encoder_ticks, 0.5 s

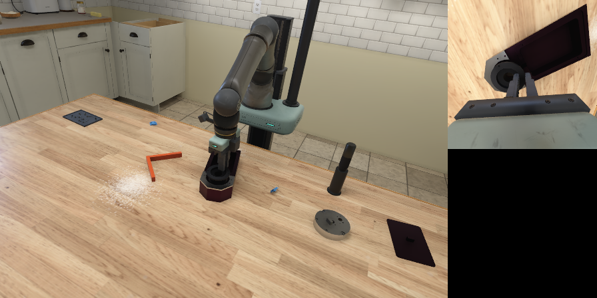R joints -17 48 -11 72 10 65 99, 652 117 85, -6 1 -100, -99 9 6, 13. Torso joints 430. Base. Camera 1339 419 617, -77 -34 -53, -45 89 8
1854,2590,1920,2870,2164,2787,3177,13,430,0,0,2048

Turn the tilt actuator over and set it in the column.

1851,2589,1918,2874,2163,2773,3178,0,430,0,0,2048
